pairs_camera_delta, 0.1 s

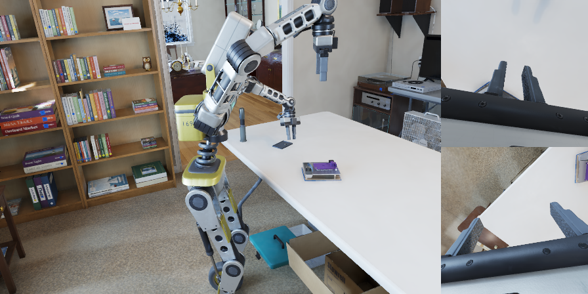R 328 -239 1106, 7 92 37, 16 -38 91, 110. L 421 -55 2011, 9 100 3, 92 -9 38, 26. Base. Camera 1580, -8 -93 -37

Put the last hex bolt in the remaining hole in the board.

R: position x=+0 y=+1 z=+0 | L: position x=-4 y=-3 z=+30 rotation rx=+3.3 ry=-18.7 rz=-1.2 | base forward=+0 left=+0 turn_left=+0.0
